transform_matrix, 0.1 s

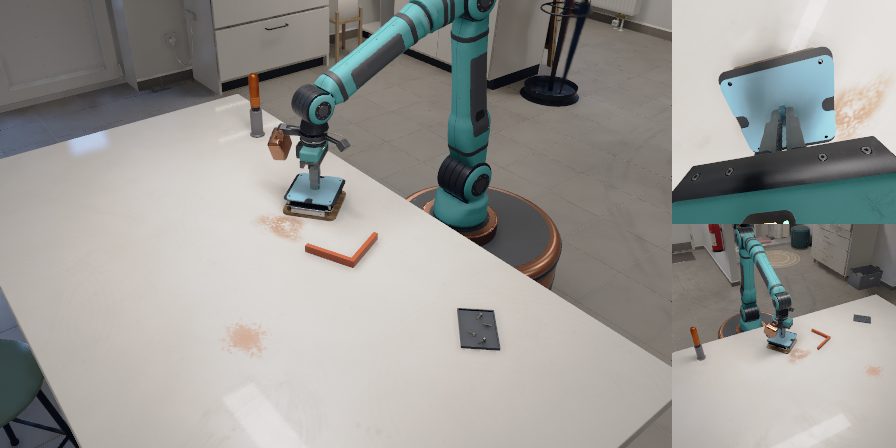R 614 216 825, -1 0 -100, 49 87 0, 7. Base. Camera 948 1628 1691, -22 -79 -57, -96 27 0
matrix: -0.871 0.491 -0.006 0.614 0.491 0.871 0.000 0.216 0.005 -0.003 -1.000 0.825; gripper: 0.007
base: 0.000 0.000 0.000

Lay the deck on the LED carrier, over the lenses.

matrix: -0.871 0.491 -0.007 0.613 0.491 0.871 0.000 0.214 0.006 -0.003 -1.000 0.823; gripper: 0.000
